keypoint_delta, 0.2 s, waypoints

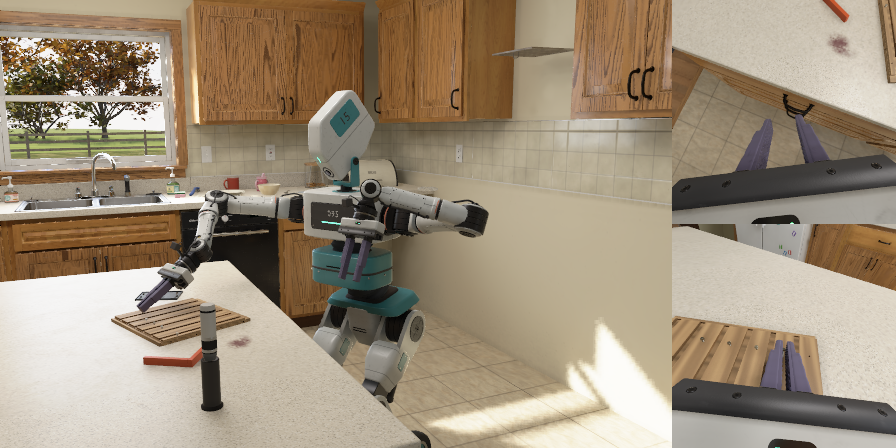R -607 547 1796, -60 55 -59, -70 0 71, 6. L 34 423 1663, -26 91 -33, -79 0 61, 40. Base. Camera 594, 0 16 99, 100 1 0

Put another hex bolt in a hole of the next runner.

R493504494496500504505500495 L500500500 B500500500
